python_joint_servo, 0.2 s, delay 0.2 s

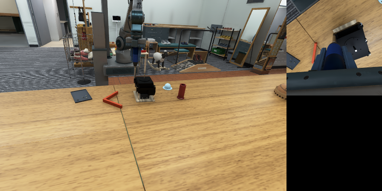R joints 59 20 -40 105 15 60 11, 46 -461 226, 0 0 -100, 90 -44 0, 33. Torso joints 453. Base. Camera -184 -1333 458, 28 84 -47, 95 -29 6
arm.servo_j([1.026, 0.350, -0.705, 1.832, 0.255, 1.054, 0.198])
arm.gripper.move(0.033)
torso.move(0.453)
base.move(0.000, 0.000, 0.000)

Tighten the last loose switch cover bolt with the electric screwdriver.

arm.servo_j([1.028, 0.356, -0.703, 1.840, 0.260, 1.042, 0.194])
arm.gripper.move(0.023)
